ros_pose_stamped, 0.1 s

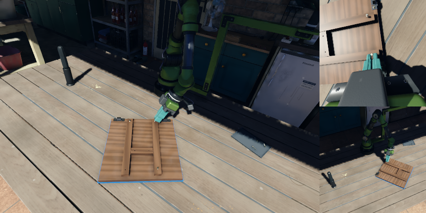R 280 120 48, 35 -33 -88, -76 -65 -6, 6. Camera 792 431 593, -67 -40 -62, -57 82 8
pose: {position: {x: 0.2802, y: 0.1198, z: 0.0476}, orientation: {x: 0.877, y: -0.414, z: 0.233, w: 0.076}}
gripper: {position: 0.0060}

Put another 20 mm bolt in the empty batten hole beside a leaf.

pose: {position: {x: 0.2809, y: 0.1206, z: 0.0479}, orientation: {x: 0.877, y: -0.414, z: 0.233, w: 0.076}}
gripper: {position: 0.0000}
